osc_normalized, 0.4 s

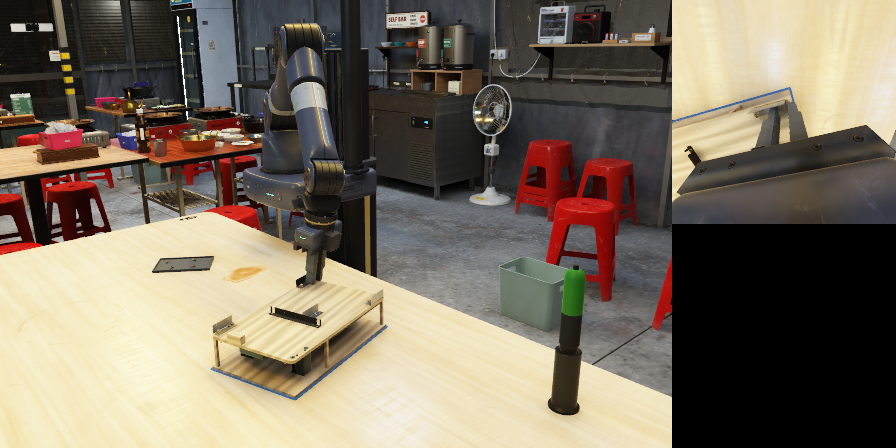R 306 462 842, 6 -15 -99, -95 -32 0, 15. Base. Camera 1017 1475 1332, -58 -76 -29, -79 61 -3

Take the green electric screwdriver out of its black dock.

[-0.009, 0.014, 0.014, 0.000, 0.000, 0.000, 0.73, 0.000, 0.000, 0.000]
